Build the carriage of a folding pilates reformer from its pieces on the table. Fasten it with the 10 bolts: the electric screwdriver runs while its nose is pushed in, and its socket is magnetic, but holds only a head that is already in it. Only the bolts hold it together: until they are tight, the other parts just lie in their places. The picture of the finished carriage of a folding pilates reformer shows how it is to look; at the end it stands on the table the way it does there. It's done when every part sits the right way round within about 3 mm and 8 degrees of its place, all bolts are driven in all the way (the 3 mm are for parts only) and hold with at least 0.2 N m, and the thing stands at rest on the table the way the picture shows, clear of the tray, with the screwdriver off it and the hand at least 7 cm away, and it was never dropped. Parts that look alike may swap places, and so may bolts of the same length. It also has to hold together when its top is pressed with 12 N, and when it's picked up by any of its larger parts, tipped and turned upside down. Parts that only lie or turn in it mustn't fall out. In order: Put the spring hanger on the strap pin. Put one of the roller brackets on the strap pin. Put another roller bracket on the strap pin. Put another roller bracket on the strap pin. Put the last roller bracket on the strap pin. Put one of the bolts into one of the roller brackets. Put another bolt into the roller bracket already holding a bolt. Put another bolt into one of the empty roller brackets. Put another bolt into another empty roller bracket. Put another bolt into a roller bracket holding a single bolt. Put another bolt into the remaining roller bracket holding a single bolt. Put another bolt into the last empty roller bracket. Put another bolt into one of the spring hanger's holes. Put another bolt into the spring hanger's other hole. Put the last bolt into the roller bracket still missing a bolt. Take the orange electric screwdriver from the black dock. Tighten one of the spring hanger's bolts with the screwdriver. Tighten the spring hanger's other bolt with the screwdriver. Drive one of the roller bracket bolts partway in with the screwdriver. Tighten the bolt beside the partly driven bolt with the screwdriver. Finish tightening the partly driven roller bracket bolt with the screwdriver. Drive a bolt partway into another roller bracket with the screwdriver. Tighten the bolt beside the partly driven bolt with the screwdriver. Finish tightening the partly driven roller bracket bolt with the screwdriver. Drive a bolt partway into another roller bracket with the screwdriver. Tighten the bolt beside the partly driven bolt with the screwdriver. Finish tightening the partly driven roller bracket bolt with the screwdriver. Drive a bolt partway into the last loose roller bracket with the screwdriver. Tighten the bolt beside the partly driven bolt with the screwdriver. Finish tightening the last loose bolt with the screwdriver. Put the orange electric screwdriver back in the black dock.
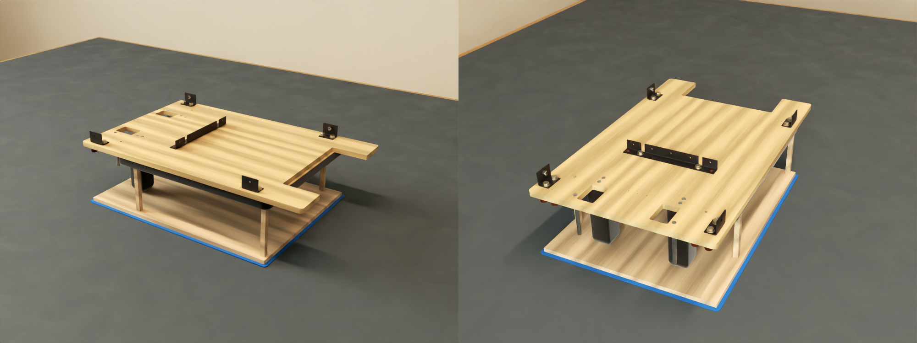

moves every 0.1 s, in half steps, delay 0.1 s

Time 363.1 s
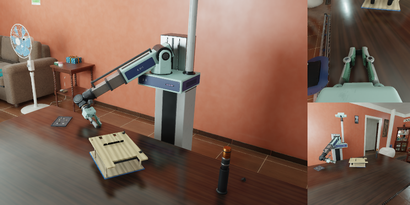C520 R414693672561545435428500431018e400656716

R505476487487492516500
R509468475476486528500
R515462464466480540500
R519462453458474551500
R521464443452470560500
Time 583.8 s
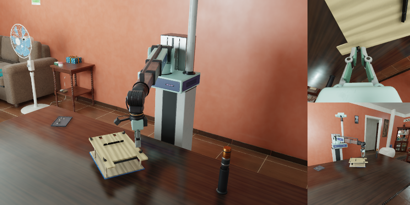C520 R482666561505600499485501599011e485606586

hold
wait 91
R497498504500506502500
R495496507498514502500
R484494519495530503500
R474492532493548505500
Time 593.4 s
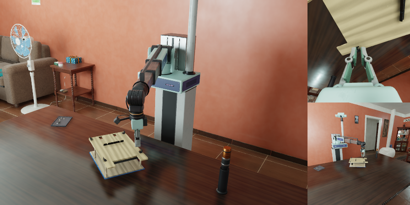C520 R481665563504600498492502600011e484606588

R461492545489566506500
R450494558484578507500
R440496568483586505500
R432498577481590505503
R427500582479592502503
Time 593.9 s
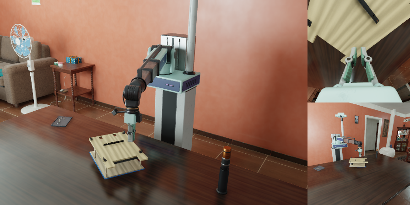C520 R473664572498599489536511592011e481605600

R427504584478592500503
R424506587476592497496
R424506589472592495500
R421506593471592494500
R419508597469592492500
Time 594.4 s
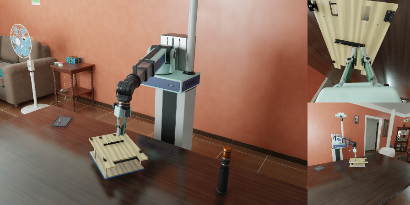C520 R456665591487596476587523544009e472607627

R417510596467592490500
R416514598466590487500
R419516597464588485500
R419514597463588483500
R421512597463586481500
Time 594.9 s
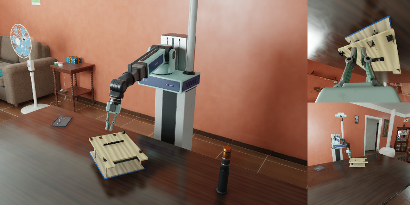C520 R439668610477591464596516479010e463611651

R421512595461584478500
R419512595459582478500
R419514593458580476500
R417512592456580473500
R415512594453580471500
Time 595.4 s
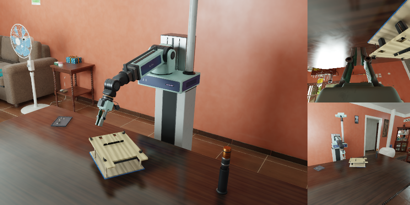C520 R424670626470585456574491433010e456615669

R415512596451580470500
R419512597451576468500
R421512595451574466500
R421514593449572466500
R420516591448570464500
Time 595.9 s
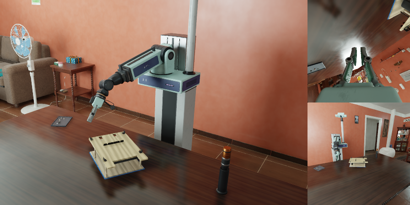C520 R406673646461575446519449416010e446622693

R419520593446568461500
R417520594444566461500
R415518596443566459500
R415516596441564456500
R415516594439562456500
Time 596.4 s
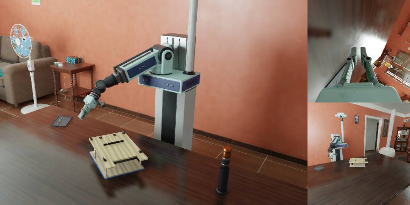C520 R391676663456566439471425441010e437628707

R415518592440558454500
R417522592438556454500
R417522592436554451500
R419522593436550451500
R422522589436548451500
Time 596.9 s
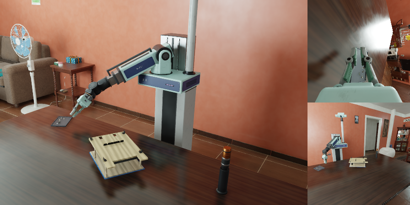C520 R372680683450552431428430499010e422640728

R424524587436544449500
R427526584434542449500
R430524580434540449500
R438524572436536449500
R448524559442532452500
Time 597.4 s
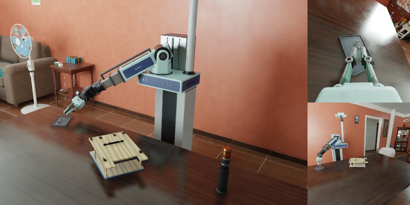C520 R357685699446539426416470546010e410651743

R461520545452524462500
R474516532464518473500
R484510517477510483500
R492506509488506490500
hold
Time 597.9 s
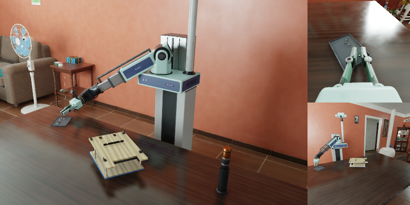C520 R351688706444532424420499559010e406658749

hold
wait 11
R500502498
R498504498
R498508498
R497510495500498502500
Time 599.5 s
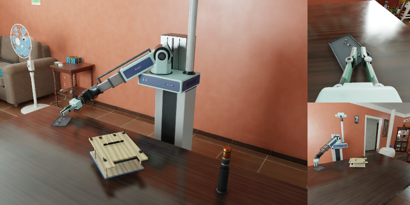C520 R351688705444532424420500560010e405658749

R497512495
R495514493
R495514495500498500500
R495512495
R497512495
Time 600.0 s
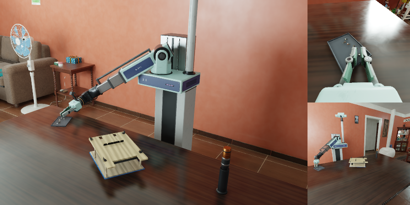C520 R350691704444532423419500559010e404661748

R498510498
R500508498
R500508500
R500508500
R500508500
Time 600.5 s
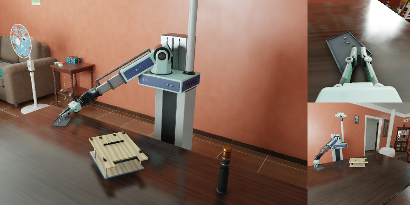C520 R350693704444532423419500559010e404662748

R500508500
R500500500
hold
hold
hold
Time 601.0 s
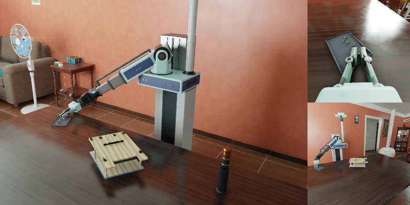C520 R350693704444531423419500559010e404662748

hold
hold
R500500500500500500495
R500500500500500500495
R500500500500500500495
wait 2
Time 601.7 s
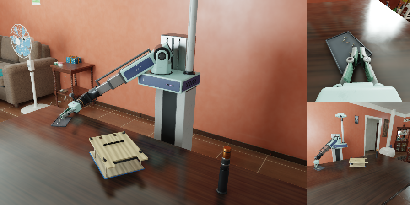C520 R350693704444532423419500559006e404662748

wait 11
R500498500
R500494498
R506484491507498503500
R514474478515496507500
R526466458524492511500
R536462440532488514500
R548462420537484517500
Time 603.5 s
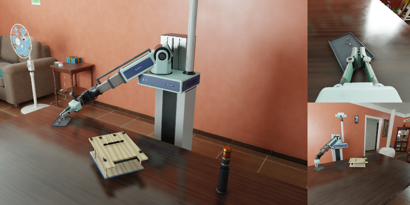C520 R353689700445536425418492556006e407655743

R555462403543482520500
R561462392545480521500
R566464386545480519500
R569466385543478518500
R571468385541478518500
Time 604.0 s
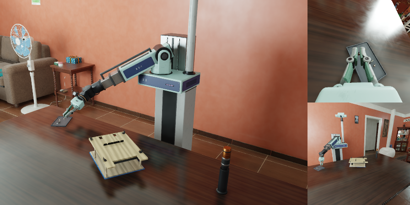C520 R363682682448549430414469541006e415644727

R566470388539476518500
R563474392538476515500
R563476392538474515500
R566476388538474513500
R569476383538472513500
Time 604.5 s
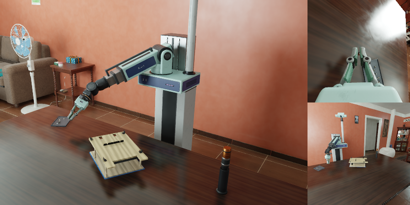C520 R378676658453563438415449512006e427631702

R571476381538470513500
R572476379539468511500
R569474381539468511500
R569476385537468511500
R566476390535468509500
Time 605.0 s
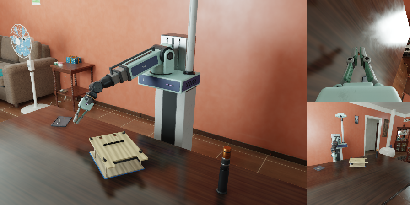C520 R391672636458574447420443484006e434623683

R566478390533468508500
R568480389533466506500
R571480385533464506500
R573482382534462504500
R574482380534462504500
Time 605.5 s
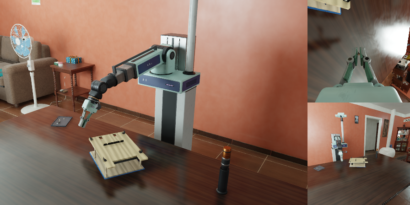C520 R407667612465584458432447450006e442614653

R574482380534460502500
R571482381532462502500
R567484384530462502500
R565484384529462499500
R565484382529460497500
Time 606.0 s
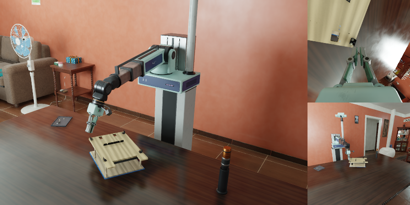C520 R421664588472591470450460423006e449609625

R566484378529458497500
R569486375529456495500
R568490377527454495500
R568492379528454493500
R565494384526454493500
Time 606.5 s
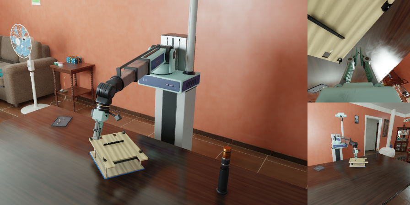C520 R434662566480596481473476407006e454605601

R564498390526456491500
R557506401524456490500
R549512412522458490500
R539516432518464491500
R527516452514474492500
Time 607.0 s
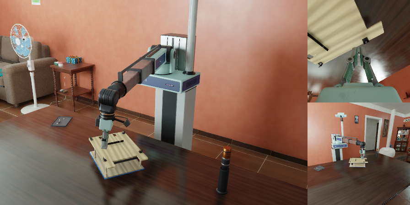C520 R447662544490599495505496400006e460604569

R517514473509484496500
R509508485505492497500
hold
hold
hold
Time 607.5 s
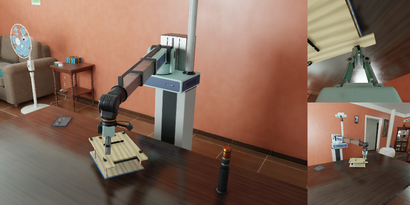C520 R450664539493600500515501401006e460605564

hold
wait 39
R500510500
R500524502500498498500
R500536502501498496500
R500540502
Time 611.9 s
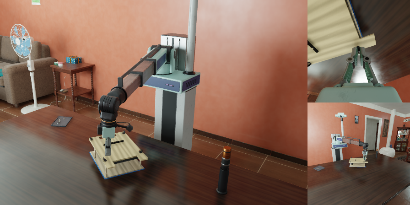C520 R450667539494600500515501401006e460608564

R500532502
R500522500
R500514500
hold
hold
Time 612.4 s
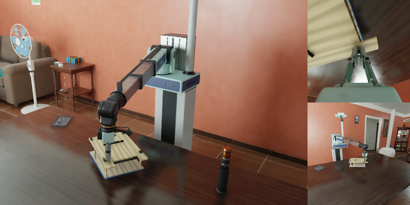C520 R450672539495600500515501401006e459612564

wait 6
R500502500498500498500
R498502500
R498504500
R498504500
R500504500
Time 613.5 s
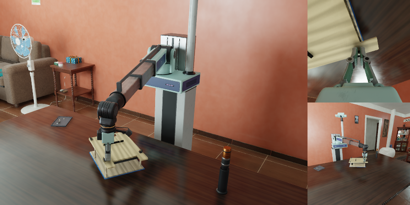C520 R450672539496600499515500401006e459613564

R500504500
R500504500
R500504500
R500504500502500500500
R502504500504500503500
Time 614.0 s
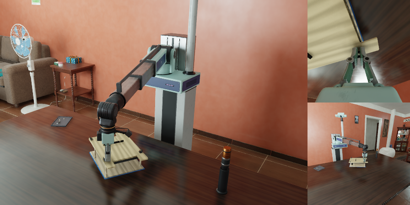C520 R450673539496600499515500401006e459613564

R502504500
R502504500
R500506500500500502500
R500504500498500502500
hold
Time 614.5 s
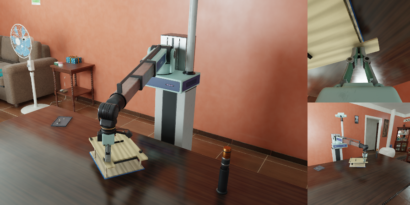C520 R450673539494600500515501401006e460614563

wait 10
R500504500500500500505
hold
hold
hold
hold
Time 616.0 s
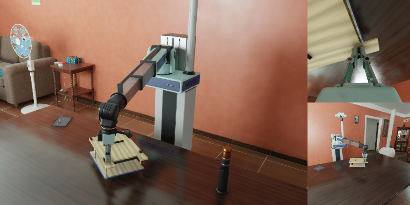C520 R450674539494600499515500401007e460614564

hold
hold
R500500500
R500496500
R500482500
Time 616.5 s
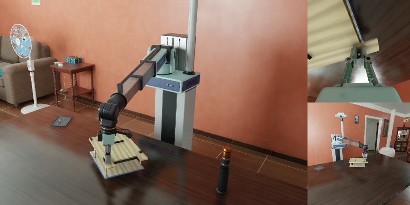C520 R450674539494600499515500401011e460614564

R500466500
R500456500
R500458500
R500468500
hold
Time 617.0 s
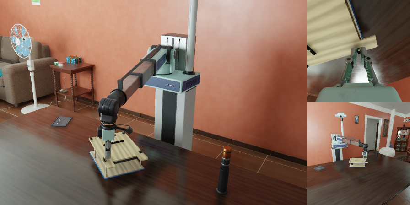C520 R450667539494600499515500401011e460607564

hold
hold
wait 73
R499498504498500498500
R494494509495502495500
R486488522490504490500
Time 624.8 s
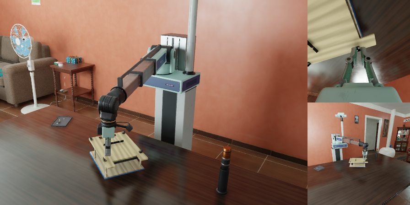C520 R450665539494600499515500401011e460607564

R474480542481508482500
R459476564472514476500
R448476582467518471500
R439480594463522469500
R436486602461524468500
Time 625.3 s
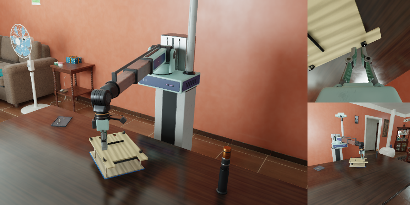C520 R443661550508598484506483402011e445604586

R433492607461528468500
R432496611463530471500
R431500615462532473500
R431502615464536473500
R431504615464538475500
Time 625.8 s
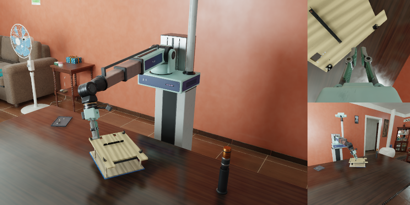C520 R431660569521589459484462409011e431607614

R427504614464540475500
R427504614466540475500
R430504611468542478500
R434506610470542478500
R434508614469546480500
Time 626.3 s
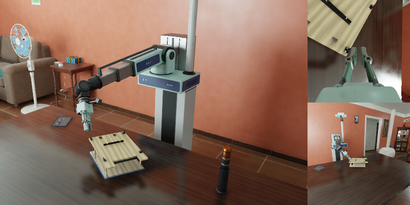C520 R415661594520570431451447431011e420618654

R433510620469548480500
R429512625469552480500
R429512627469554480500
R429514627469556480500
R429514625471556480500
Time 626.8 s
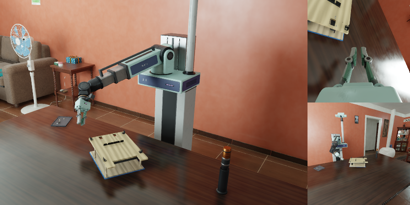C520 R400663617502551414424445465011e419628684

R429516625473556481500
R430518621475556481500
R433518618477554481500
R436520614477554483500
R436522614479554484500
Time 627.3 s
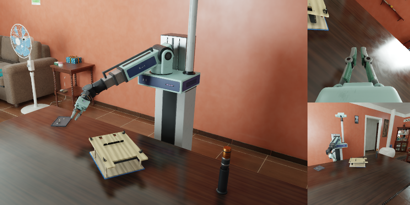C520 R387665639477537410412453503011e421636702

R435524616479556484500
R435524618479556482500
R434526620479556482500
R433530618479556482500
R429532615479556482500
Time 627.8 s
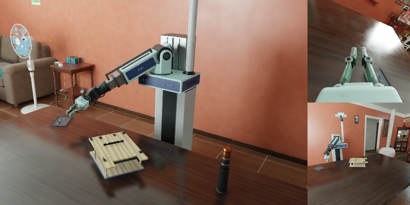C520 R372670665446528421417469546011e425644719

R430536613481556482500
R433540607481554482500
R438544600481550482500
R444548591483548481500
R450550580483542481500
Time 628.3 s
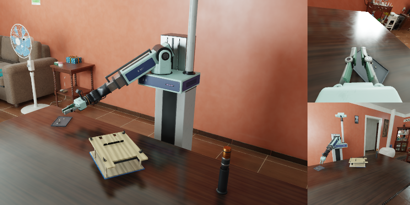C520 R359678687424527441437487576011e423651726

R459550566487538481500
R471546547490528486500
R482536529494520491500
hold
R495508507
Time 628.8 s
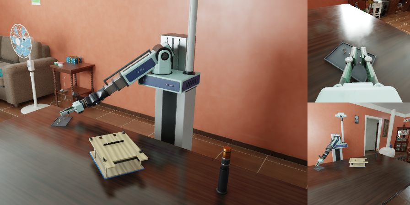C520 R352687698416531456454499589011e421656727

R498502502498502498500
hold
R500500500
hold
hold
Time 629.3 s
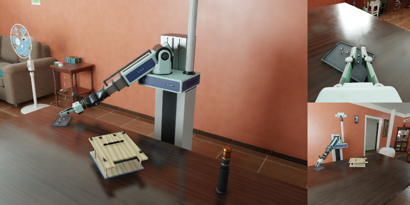C520 R351688699415532457455500589011e421656727

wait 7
R498504500
R498506498
R496508497
R494510497
R494512497
R494514497
